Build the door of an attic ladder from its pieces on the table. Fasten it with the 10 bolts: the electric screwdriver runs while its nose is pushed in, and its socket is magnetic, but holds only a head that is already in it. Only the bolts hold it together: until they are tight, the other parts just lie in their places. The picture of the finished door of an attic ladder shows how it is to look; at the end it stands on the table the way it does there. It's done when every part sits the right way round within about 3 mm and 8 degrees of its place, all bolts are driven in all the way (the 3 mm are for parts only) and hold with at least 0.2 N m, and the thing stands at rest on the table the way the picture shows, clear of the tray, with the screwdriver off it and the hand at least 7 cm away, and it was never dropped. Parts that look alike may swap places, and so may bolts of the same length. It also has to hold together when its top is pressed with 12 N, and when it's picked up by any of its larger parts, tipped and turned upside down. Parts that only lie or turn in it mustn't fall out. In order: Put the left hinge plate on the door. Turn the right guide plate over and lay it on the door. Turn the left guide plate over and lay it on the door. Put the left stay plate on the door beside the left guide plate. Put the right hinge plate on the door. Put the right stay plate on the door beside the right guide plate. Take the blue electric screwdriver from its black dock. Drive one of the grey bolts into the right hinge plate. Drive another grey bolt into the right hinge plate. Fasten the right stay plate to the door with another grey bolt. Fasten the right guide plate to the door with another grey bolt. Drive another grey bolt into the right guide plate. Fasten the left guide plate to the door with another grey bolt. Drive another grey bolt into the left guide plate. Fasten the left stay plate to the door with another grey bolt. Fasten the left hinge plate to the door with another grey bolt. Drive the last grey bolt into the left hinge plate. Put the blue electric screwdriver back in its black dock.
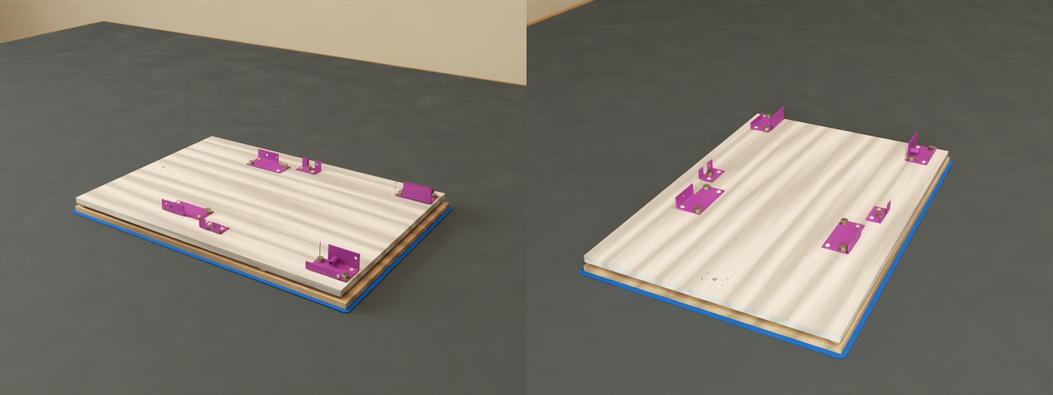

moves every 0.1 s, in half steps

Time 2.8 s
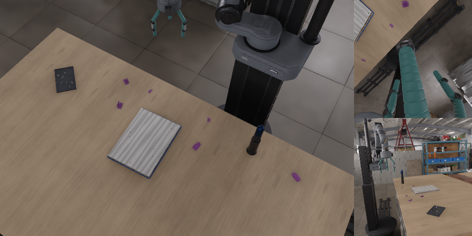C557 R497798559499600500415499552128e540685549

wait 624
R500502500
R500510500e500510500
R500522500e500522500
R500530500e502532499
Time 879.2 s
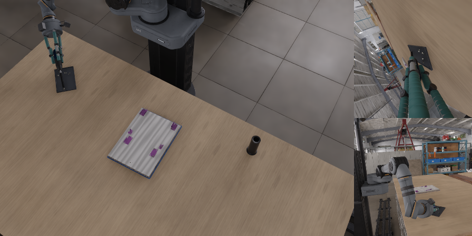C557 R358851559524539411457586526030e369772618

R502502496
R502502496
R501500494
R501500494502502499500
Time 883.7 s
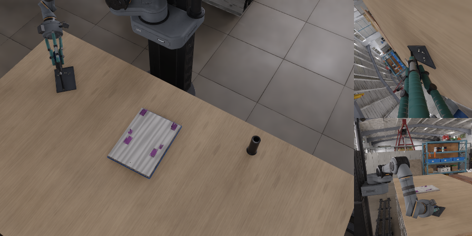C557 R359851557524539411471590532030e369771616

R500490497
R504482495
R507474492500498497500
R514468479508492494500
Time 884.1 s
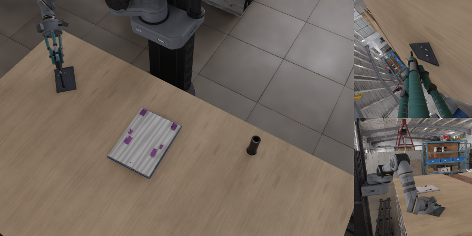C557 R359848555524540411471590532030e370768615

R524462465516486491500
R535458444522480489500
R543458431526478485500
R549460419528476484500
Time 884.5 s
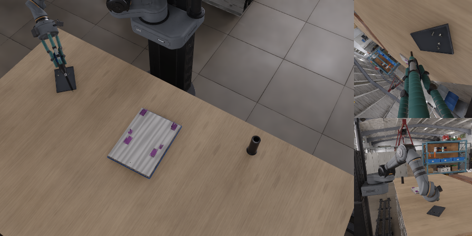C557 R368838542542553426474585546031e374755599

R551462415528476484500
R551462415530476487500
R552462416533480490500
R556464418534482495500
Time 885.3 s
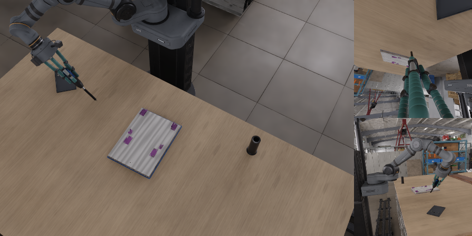C557 R392823506558577476461553576030e393743555

R561474422530492513500
R563478421528494517500
R564484422523496520500
R564486422520498523500
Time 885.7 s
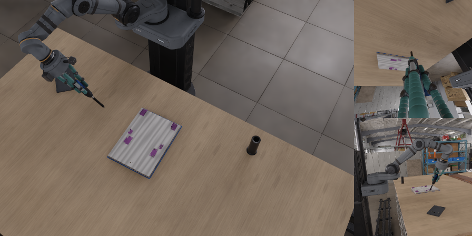C557 R406819489547588495452530582030e408741537

R565488424519500526500
R568492424515502526500
R572496426511502524500
R574500432505504524500
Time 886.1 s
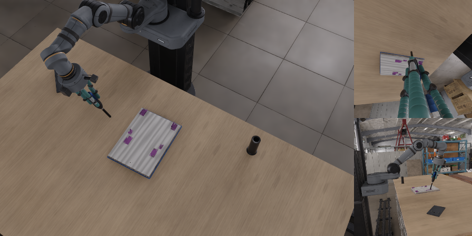C557 R421818473529596505449511585031e425742522

R577502435501506524500
R578502437497506522500
R579504439495506524500
R578510437494506522500
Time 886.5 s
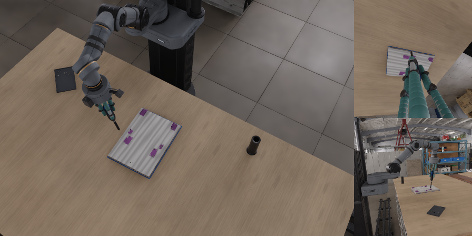C557 R439819459511599502452503588031e443740515

R573512441496506521500
R559514451496506518500
R545514464495504514500
R526512481
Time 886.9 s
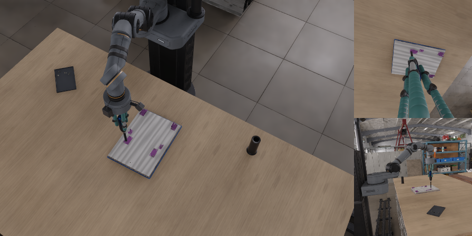C557 R451823449499600500455500589030e457743508

R511510492498500501500
R500506497
hold
R501498502
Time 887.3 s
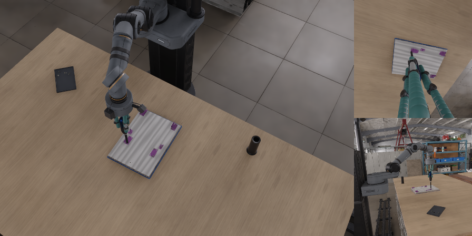C557 R451824448499600499455500589030e458744507

hold
hold
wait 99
R500500500
R502502499
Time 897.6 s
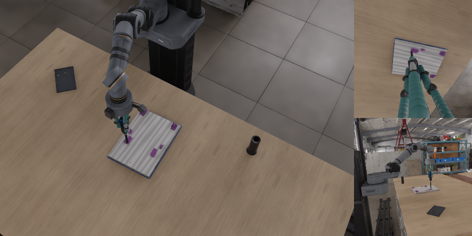C557 R451824448499600499455500589030e458744507

R502506499
R502506499
R500504500
R500502500
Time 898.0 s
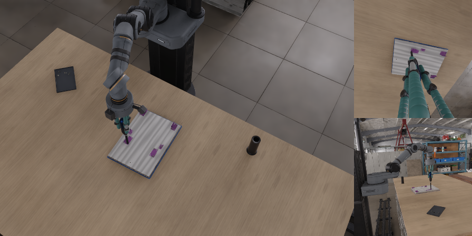C557 R452826448499600499455500589030e458744507

hold
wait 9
R500500500
R500502500
R500506500
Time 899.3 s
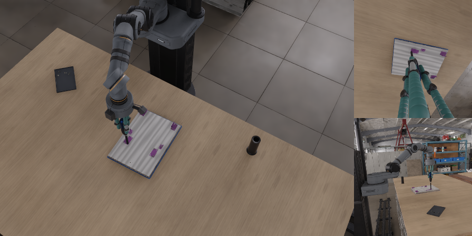C557 R452826448499600500455500589030e458745507

R500508500
R502510499
R500510497
R502510499500500500500
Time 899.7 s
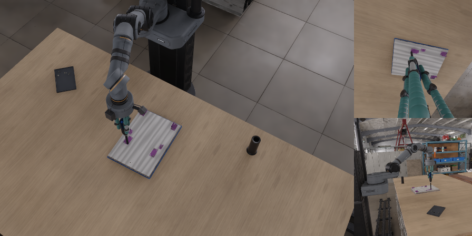C557 R452827448499600499455500589030e458745507

R500508500
hold
R499508498
hold
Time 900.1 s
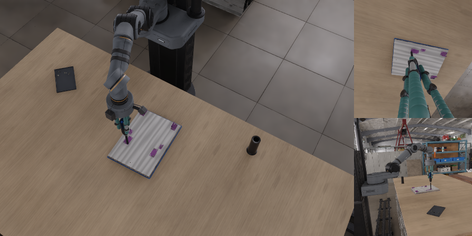C557 R452827448499600499455500589030e458745507

hold
hold
R500510500
hold
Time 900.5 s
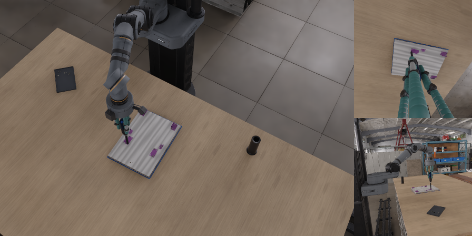C557 R452827448499600499455500590030e458745507

hold
hold
hold
hold
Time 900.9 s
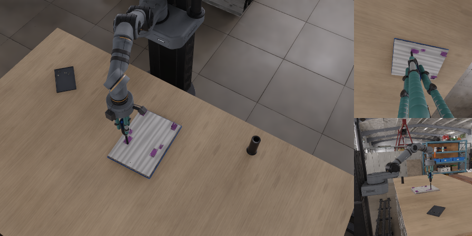C557 R452827448499600499455500589030e458745507

hold
hold
hold
hold
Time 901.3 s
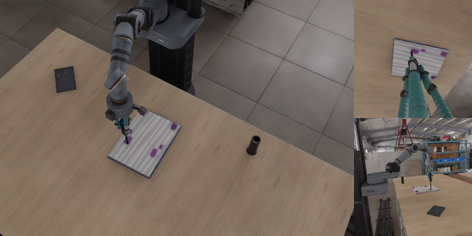C557 R452827448499600499455500589030e458745507

hold
hold
R502508499
hold
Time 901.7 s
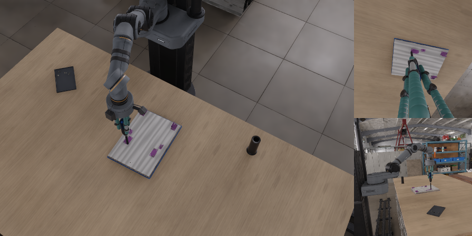C557 R452827448499600499455500589030e458745507

hold
R500510500
hold
hold
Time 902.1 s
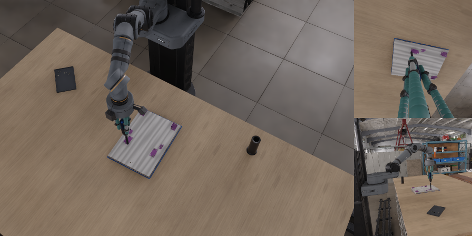C557 R452827448498600499455500589030e458745507

hold
hold
hold
hold
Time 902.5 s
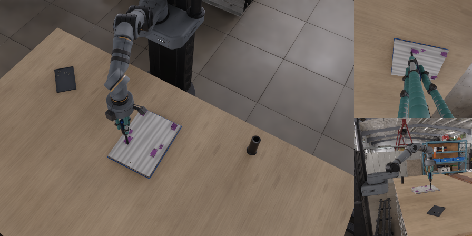C557 R452827448499600499455500589030e458745507

hold
hold
hold
hold
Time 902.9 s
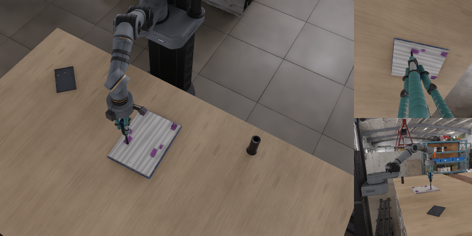C557 R452827448498600499455500589030e458745507

R499508498
hold
hold
hold
hold
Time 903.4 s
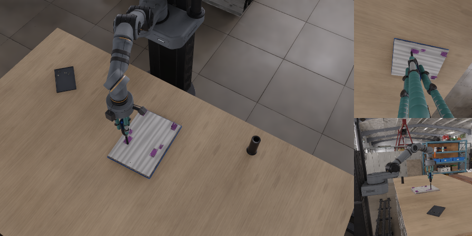C557 R452827448499600499455500589030e458745507

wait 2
R500506500
R500498500
R500486500
R499468498
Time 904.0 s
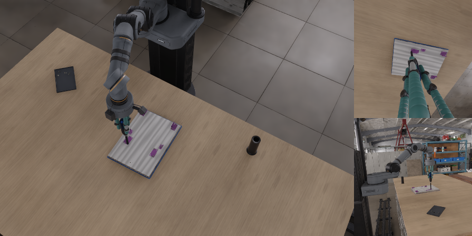C557 R452826448499600500455500589030e458744507

R500452500
R501458502
R500474500
R499488498
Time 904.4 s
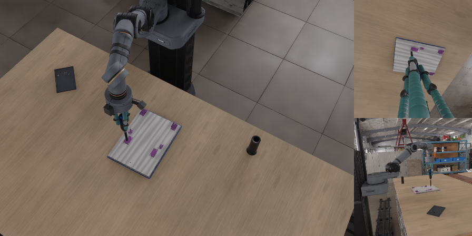C557 R452818448499600499455500589030e459743507

hold
hold
hold
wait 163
R498498504
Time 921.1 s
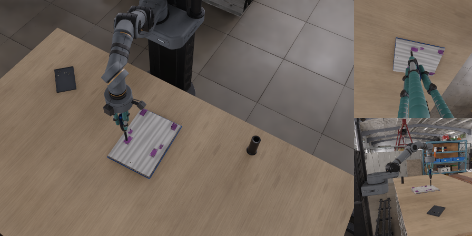C557 R451818448499600499455500589030e459744507

R490498513500502500500
R478496524500508500500
R463494540500520500500
R453492555500530500500
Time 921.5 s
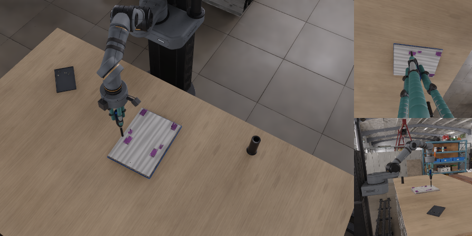C557 R445818455498600499465500594030e456739512

R442488566502540499500
R435486571502548499500
R431486571502552499500
R433486570502554499500
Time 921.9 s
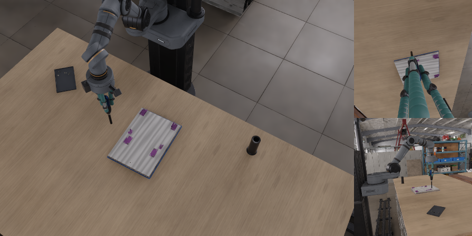C557 R431815470499600499501501600030e449730524

R433488570502554499500
R434488572502554499500
R434486572503554500500
R434486572503554500500
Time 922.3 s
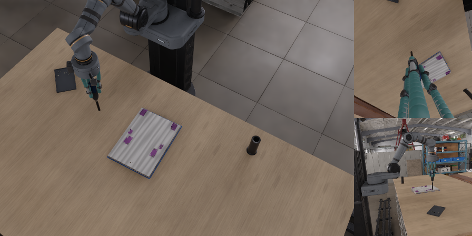C557 R418813483500600500537500593030e442724535

R435490573502552499500
R433494575502552499500
R432498573503552500500
R433504570501552502500
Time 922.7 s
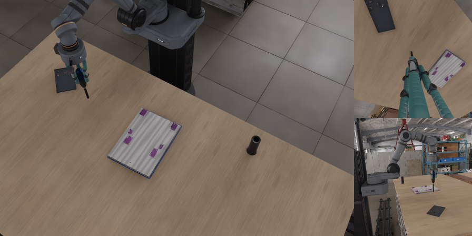C557 R402812502501600500574499567030e437722545

R433510570501550502500
R434514572501550502500e465498534
R434516572503550500500
R434516572502550499500
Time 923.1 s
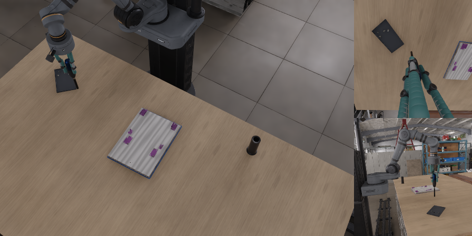C557 R387815517501600501594499534030e429721552

R434516569500550500500
R435516571501548502500
R435516571501548502500
R434516569501550502500
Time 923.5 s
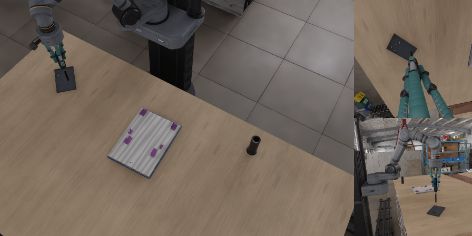C557 R374819531501600501600499501030e420723558

R436516568501548502500
R441518561501544502500
R451518549501534502500
R466518535501524502500
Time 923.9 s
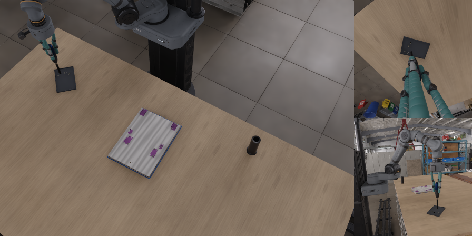C557 R360824545502600501594499467030e411726563

R483514518501514502500
R495510506
R500504503
hold
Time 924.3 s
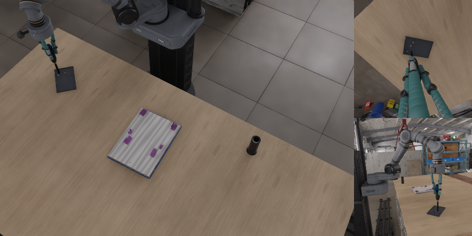C557 R359826547501600501593499463030e409727563

hold
hold
hold
hold
hold
hold
R500498500
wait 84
R499500498
R498502497
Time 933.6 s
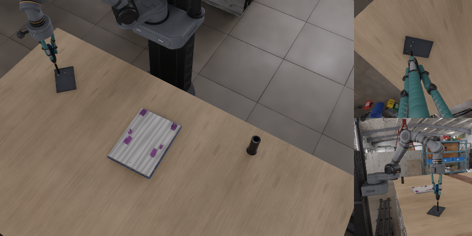C557 R359826547501600501593499463030e409727563

R495504496
R492508496
R493510498
R496508498
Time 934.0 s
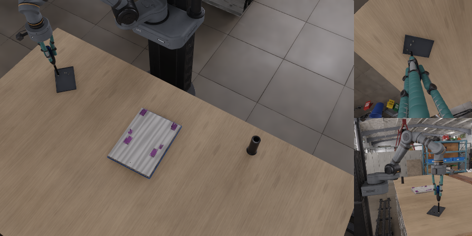C557 R357828546501600501593499463030e407729563

R499506498500498503500
R502506499498494501500
R505504494500478500500
R506504485500454500500
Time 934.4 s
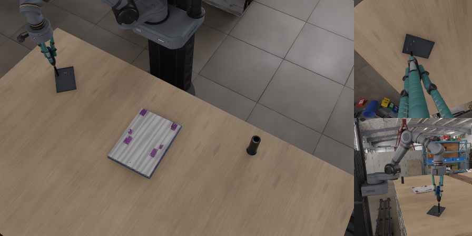C557 R358829545500600501597500475030e407729562

R510504477500432500500
R511502474499420498500
R510502473499416498500
R511502472499414498500
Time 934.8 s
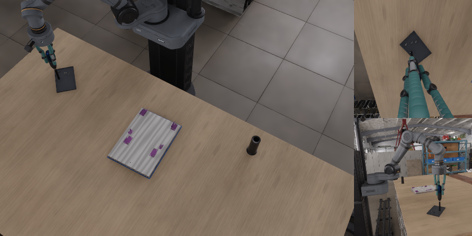C557 R360829539499600502594500534030e408728560

R511502472499414498500
R512502473499414498500
R512502473499414498500
R511502474499414498500
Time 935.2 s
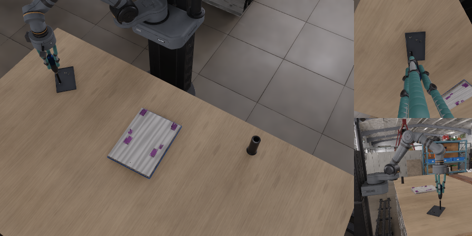C557 R362829534499600501553500585030e409728559

R510502473499414498500
R511502472499416498500
R511502472497416500500
R510504473497416500500
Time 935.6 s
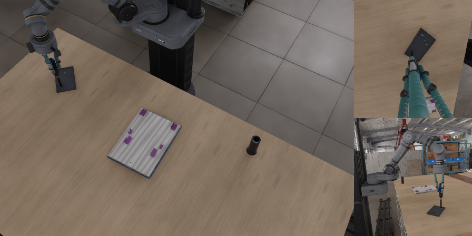C557 R364829528498600500499500600030e409728557

R508502477499428498500
R507500482499450498500
R502496489500470500500
R498490497500488500500
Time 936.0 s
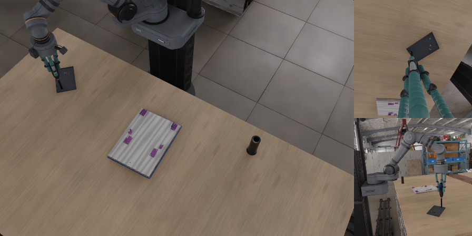C557 R365829524498600500458499591030e409729556

R494486502
R491486504
R492492503
hold
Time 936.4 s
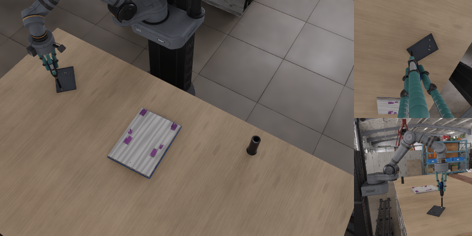C557 R364827525499600500459500591030e409729557

hold
R500496500
hold
R500498500
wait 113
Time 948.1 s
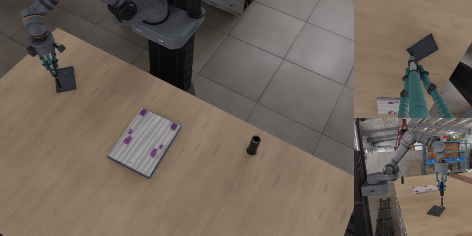C557 R364826525499600500459500591030e409729557

R496498508495498496500
R493500518487496492500
R485502534476496488500
R479504546465496484500
